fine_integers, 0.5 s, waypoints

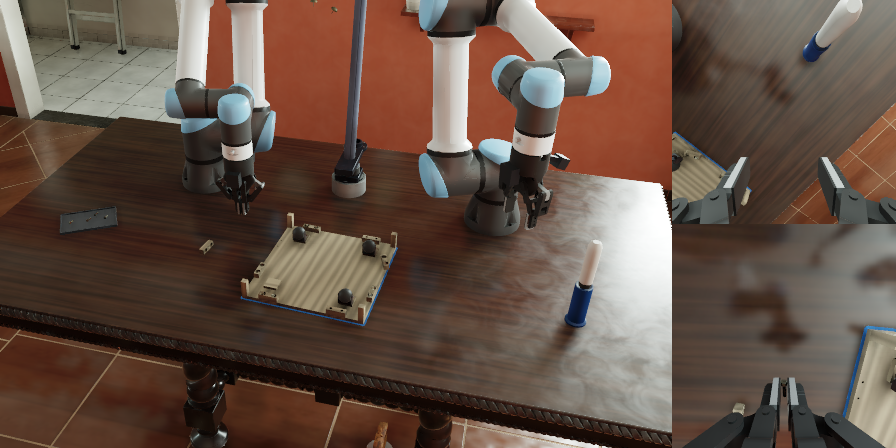R 287 -219 87, 1 0 -100, -4 100 0, 6. L 469 469 295, -1 0 -100, 77 64 -1, 63. Camera 1724 401 1075, -80 -20 -56, -25 97 1
28693,-21902,8719,-692,31356,76,612,46906,46868,29549,-13287,-28378,49,6275

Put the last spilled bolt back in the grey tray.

29284,-27603,9220,5319,30939,37,33,46932,46921,29566,-13309,-28438,117,6259
